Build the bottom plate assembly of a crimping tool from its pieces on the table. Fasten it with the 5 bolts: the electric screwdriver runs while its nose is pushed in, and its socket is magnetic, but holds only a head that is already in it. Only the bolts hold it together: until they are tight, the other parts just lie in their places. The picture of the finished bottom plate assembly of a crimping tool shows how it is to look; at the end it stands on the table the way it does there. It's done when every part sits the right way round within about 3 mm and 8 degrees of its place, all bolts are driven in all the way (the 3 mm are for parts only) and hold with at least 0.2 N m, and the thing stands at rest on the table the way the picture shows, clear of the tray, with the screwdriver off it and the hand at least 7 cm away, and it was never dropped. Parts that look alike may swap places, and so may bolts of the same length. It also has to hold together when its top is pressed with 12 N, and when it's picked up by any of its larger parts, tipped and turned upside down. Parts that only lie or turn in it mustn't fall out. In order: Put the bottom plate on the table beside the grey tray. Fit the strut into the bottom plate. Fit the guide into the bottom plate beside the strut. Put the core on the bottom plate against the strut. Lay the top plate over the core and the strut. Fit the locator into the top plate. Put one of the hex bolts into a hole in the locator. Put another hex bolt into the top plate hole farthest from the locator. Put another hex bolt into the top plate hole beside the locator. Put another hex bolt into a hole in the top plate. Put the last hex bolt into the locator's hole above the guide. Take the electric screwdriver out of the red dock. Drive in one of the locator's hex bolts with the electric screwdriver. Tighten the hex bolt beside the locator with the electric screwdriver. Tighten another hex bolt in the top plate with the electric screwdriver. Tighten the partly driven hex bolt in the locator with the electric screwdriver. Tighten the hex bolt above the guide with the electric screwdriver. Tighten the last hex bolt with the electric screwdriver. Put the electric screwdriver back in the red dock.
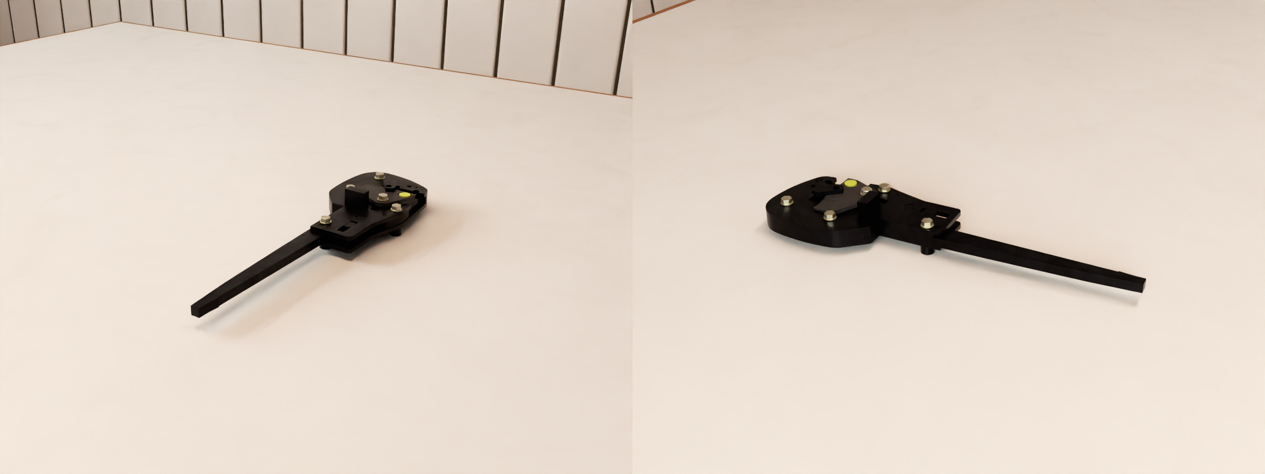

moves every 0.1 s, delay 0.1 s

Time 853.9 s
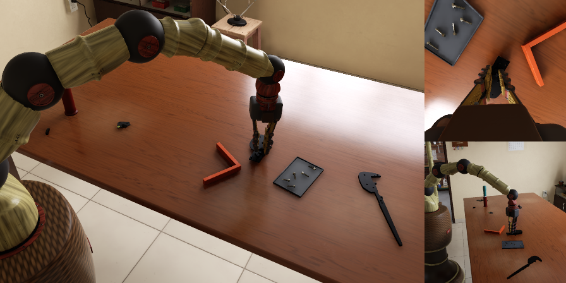C540 R538713499499600499400499496018e459597450

R500500499
R500500499
hold
R499500499
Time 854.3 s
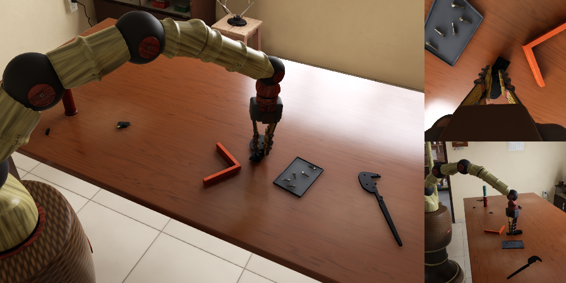C540 R539714499499600499400499496018e459597450

hold
hold
R500500499
R499498499
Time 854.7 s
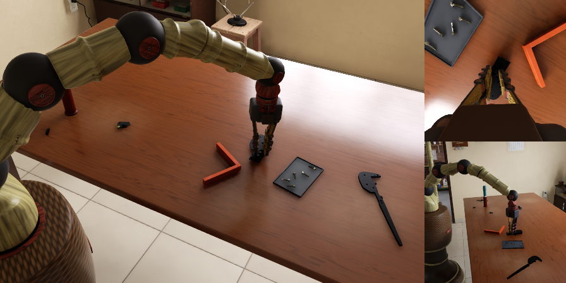C540 R539714499499600499400499496018e459598450

hold
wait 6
R500498498500500500515
R500498498500500500505
hold
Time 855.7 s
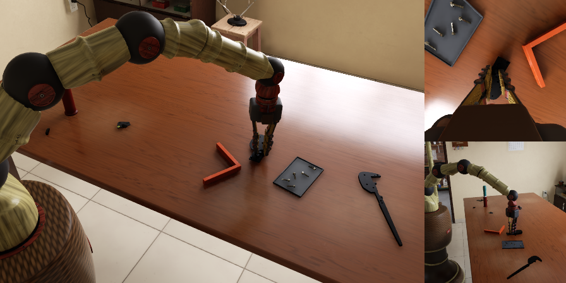C540 R538714499499600499400499496018e459598450

hold
hold
hold
hold
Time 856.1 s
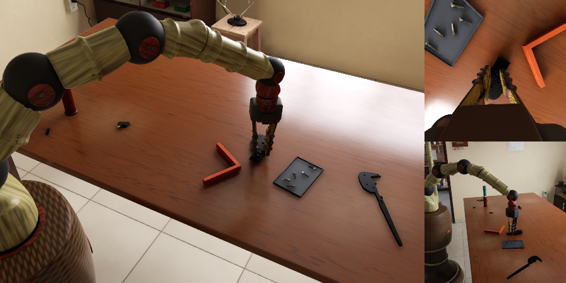C540 R539714499499600499400499496023e459598450

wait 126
R499496499
R499493499
R499488499
R497485500500499499511
R491484501500496500500
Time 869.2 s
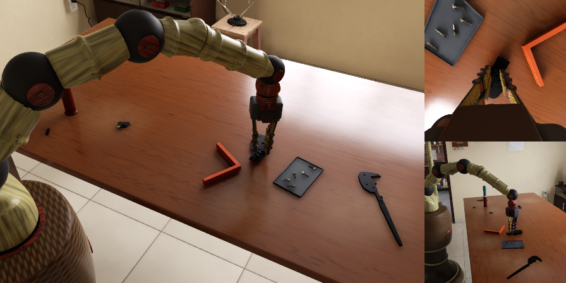C540 R538712499499600499400499496023e458595450

R481485503500491500500
R469489505500485500500
R459493508500480500500
R452496509500478500500
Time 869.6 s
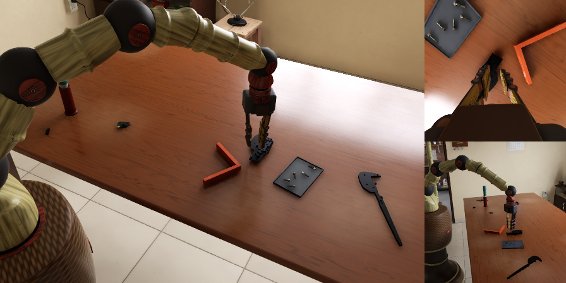C540 R529707500500600499402500480035e450587450

R450498509500477501500
R448498510500475501500
R447498511500474501500
R446498510500474501500
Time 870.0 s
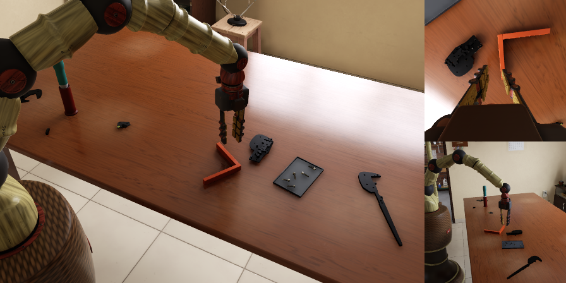C540 R508707505501600499414500448034e439578452

R447498510500474501500
R449498509501475501500
R450498509501475501500
R448499509500475501500
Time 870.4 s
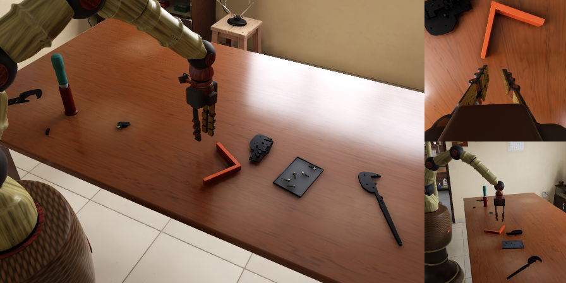C540 R487706509501600500439500421034e427571452

R447499510500474501500
R446499510500474501500
R447498510500474501500
R448498509500475501500
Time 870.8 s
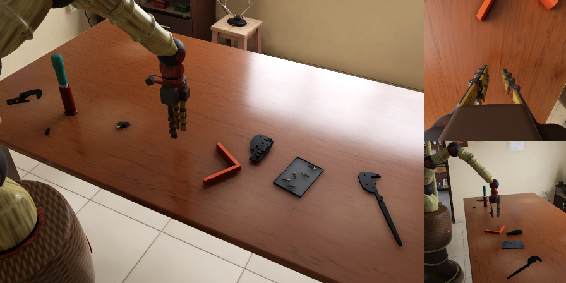C540 R465707513501600500472500404034e416566454

R450498510500476501500
R449499510500475501500
R447499511500474501500
R446498511501474501500
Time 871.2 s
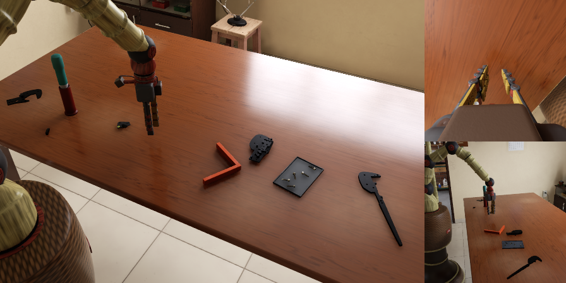C540 R444707518501600500509499400034e405564455

R447497511501474501500
R449497510500475501500
R450498510500476501500
R449498511500475501500
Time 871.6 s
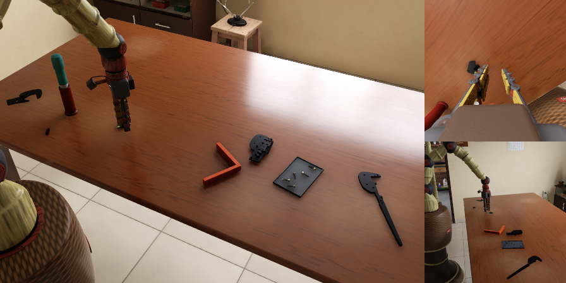C540 R422706522501600500544500410034e395562456

R447498511501474501500
R446498510501474501500
R446498509500474501500
R448498510500475501500
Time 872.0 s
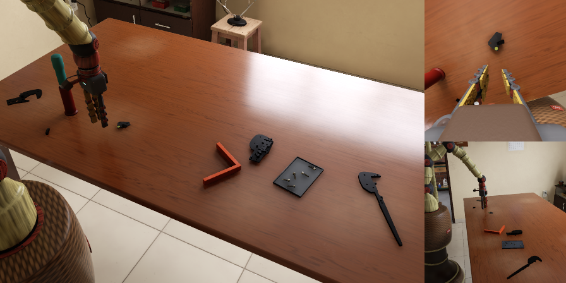C540 R401706527501600501574500433034e385561458

R450498511500476501500
R449498511500475501500
R446498511501474501500
R445498511501474501500
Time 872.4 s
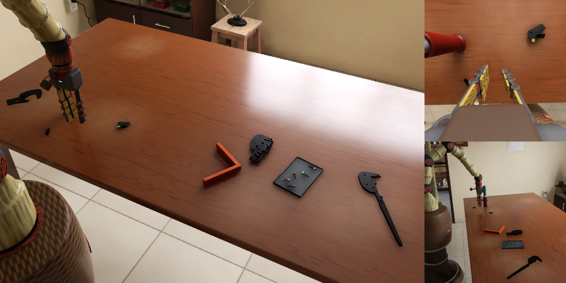C540 R379706532501600500593499463034e376562461

R448498511500475501500
R455498510500478501500
R463499508500482501500
R474498505500487501500
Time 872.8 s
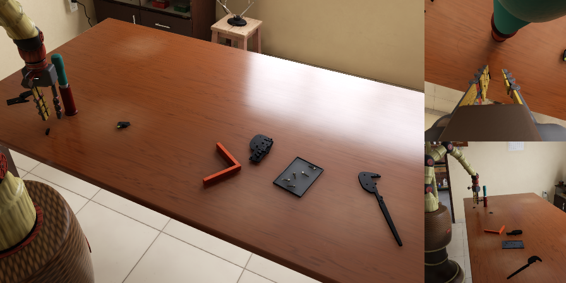C540 R359707536501600501600499497034e367564463

R484498503500492501500
R493498501501496501500
hold
hold
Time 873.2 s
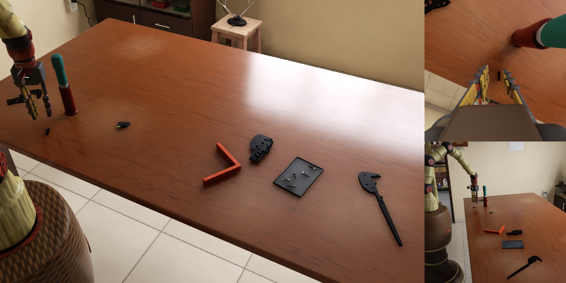C540 R353707538500600501600500508034e365565464

hold
hold
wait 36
R500501496
R500504493
